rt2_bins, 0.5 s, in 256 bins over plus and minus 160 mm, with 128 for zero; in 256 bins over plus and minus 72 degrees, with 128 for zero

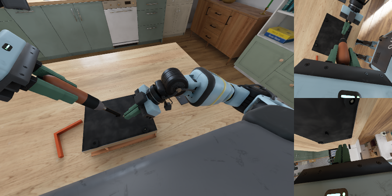R 387 -16 186, 1 79 -62, -100 1 -1, 2. L 385 94 366, 0 -45 -89, -99 -15 7, 32. Base. Head -18 53. Camera 181 -23 551, 57 -19 -80, -32 -95 0

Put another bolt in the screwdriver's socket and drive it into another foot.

0 128 127 129 128 128 128 255 130 120 119 128 128 128 255 128 128 128 128 128
